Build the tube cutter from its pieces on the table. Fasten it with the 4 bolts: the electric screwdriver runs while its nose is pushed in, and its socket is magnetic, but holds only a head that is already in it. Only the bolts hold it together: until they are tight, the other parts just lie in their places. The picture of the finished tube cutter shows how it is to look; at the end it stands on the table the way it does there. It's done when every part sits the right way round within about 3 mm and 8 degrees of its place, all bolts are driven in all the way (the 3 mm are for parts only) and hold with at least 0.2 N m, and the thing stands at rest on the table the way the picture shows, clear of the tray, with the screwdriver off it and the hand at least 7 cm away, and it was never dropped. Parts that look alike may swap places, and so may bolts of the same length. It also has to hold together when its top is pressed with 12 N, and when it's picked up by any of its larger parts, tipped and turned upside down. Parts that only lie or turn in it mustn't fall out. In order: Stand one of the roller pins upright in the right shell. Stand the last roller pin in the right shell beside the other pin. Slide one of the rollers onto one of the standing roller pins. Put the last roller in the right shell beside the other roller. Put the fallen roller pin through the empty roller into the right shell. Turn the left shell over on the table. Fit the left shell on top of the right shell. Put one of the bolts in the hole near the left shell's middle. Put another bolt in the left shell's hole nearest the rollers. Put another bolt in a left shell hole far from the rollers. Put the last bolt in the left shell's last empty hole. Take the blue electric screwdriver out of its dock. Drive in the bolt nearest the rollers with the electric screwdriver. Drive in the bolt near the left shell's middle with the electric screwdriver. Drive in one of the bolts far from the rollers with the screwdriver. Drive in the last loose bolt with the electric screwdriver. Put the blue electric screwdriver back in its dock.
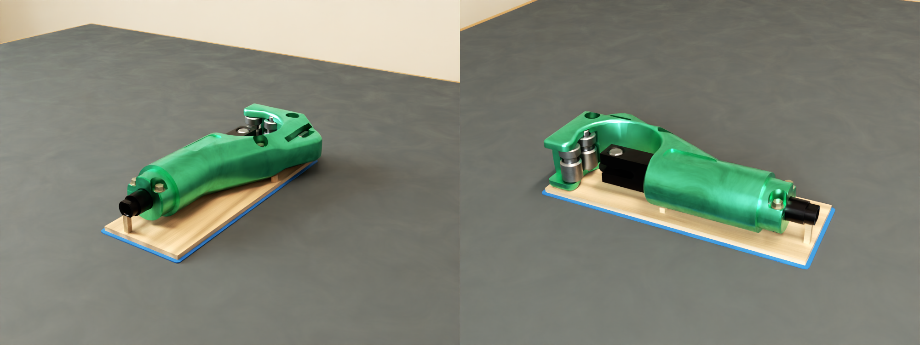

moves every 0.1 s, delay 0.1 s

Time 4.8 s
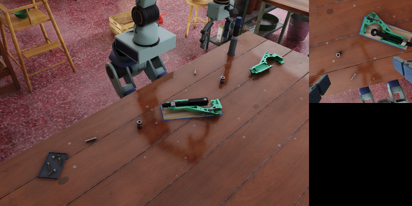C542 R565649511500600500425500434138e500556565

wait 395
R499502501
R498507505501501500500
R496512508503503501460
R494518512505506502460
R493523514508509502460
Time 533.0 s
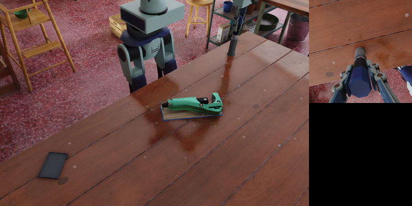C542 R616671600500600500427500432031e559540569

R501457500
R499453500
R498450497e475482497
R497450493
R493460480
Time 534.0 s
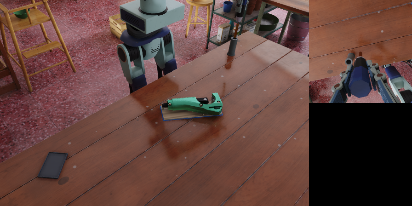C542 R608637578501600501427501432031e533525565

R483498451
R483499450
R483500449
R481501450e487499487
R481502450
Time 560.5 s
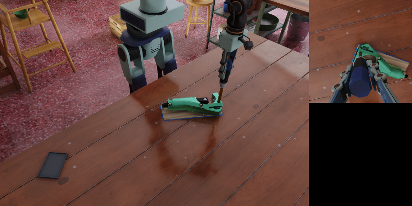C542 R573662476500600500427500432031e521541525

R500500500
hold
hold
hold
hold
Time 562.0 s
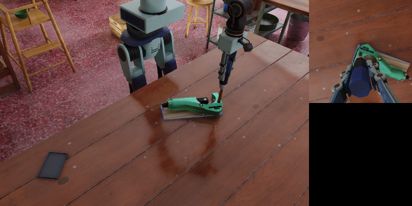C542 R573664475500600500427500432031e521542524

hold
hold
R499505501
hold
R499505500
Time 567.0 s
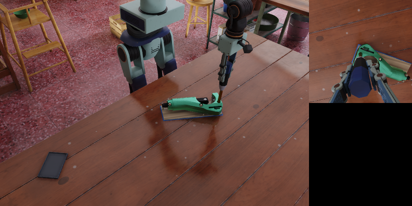C542 R573666476500600500427500432031e529541529

hold
hold
hold
hold
hold
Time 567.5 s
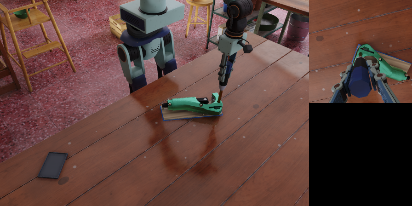C542 R573666476500600501427500432031e529541529

hold
hold
hold
hold
hold
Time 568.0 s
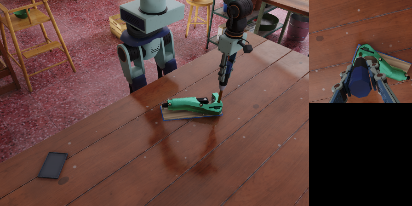C542 R573666476500600501427500432031e529541529

hold
hold
hold
hold
hold
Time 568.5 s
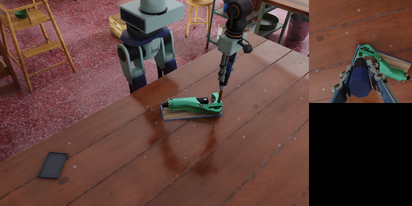C542 R573666476500600501427500432031e529541529

hold
hold
hold
hold
hold
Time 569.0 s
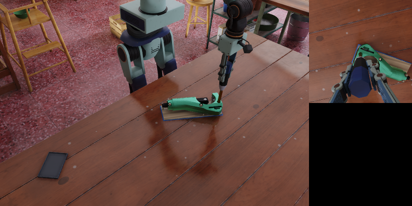C542 R573666476500600501427500432031e529541529

hold
hold
hold
hold
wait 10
R499501500
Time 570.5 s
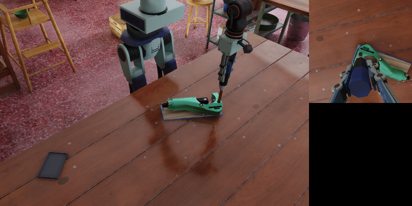C542 R573666476500600501427500432031e529541529

R499495500
R499487501
R497479501
R486475498
R475479495
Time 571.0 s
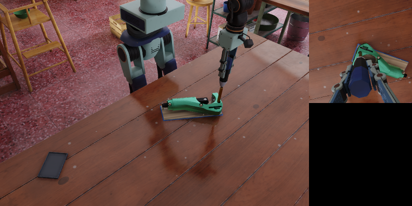C542 R572659476500600500427500432031e528539531

R469487493
R468494493
R471500494
R476504495
R483508496
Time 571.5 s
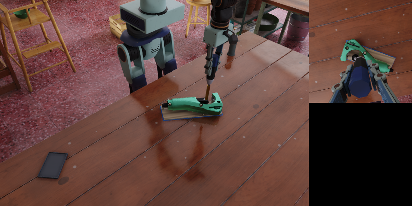C542 R556655472500600500427501432031e519534533

R489510498
R495509499
R499506499
R500503500
hold
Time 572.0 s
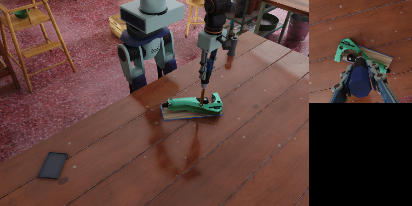C542 R552660471500600500427500432031e518535531

hold
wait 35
R500500501
R500501501
R500502500
R500501500
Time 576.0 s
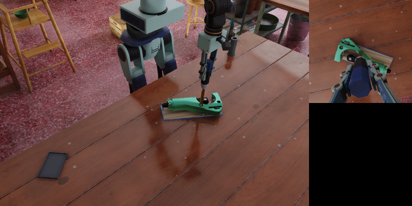C542 R552661471500600500427500432031e518535531

R500501500
R500501500
hold
R500500500
R501500500
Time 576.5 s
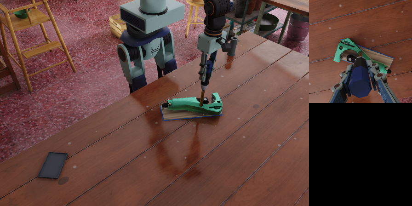C542 R552662471500600500427500432031e518536531

R501501500
R500500500
hold
hold
hold
hold
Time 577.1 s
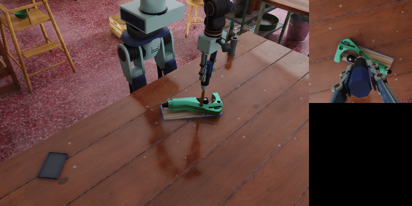C542 R552662471500600500427500432031e518536530

hold
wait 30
R500501500
R500503500
R500504500
hold
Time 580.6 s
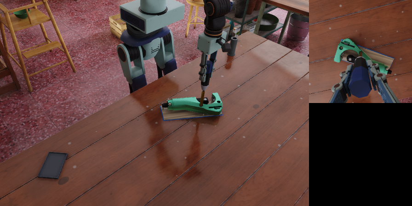C542 R552662471500600500427500432031e519536530

R500504500
hold
R500504500500500500500
hold
R499504501
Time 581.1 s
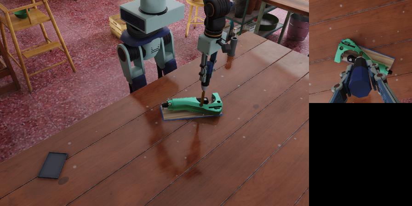C542 R552663471501600500427501432031e519536530

hold
hold
R500504501
hold
hold
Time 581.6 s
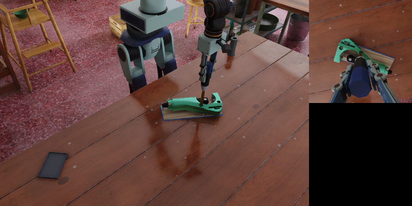C542 R552663471500600501427501432031e519537530

hold
hold
R500503501
R500504501
hold
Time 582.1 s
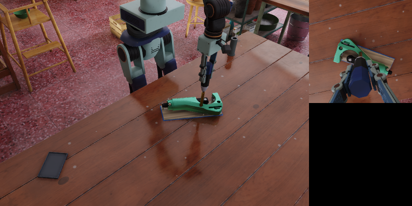C542 R552663471500600500427500432031e519537530

R499504501
hold
R500504501
R500504500
R500505500
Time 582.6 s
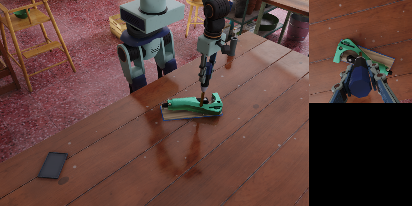C542 R552664471501600500427500432031e519537529

hold
hold
R500504501
hold
R500505501
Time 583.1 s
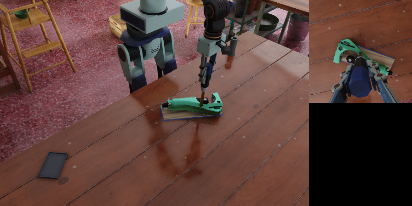C542 R552664471500600500427500432031e519537529

hold
hold
hold
hold
R500505500
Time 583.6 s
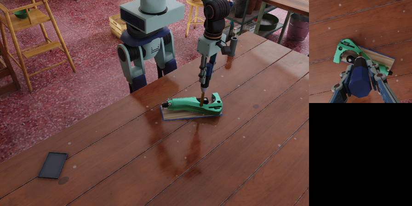C542 R552665471500600500427500432031e519537529

hold
hold
hold
R499504501
R500505501
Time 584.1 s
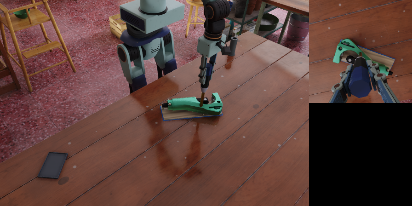C542 R552665471500600500427500432031e519537529

hold
hold
hold
hold
hold
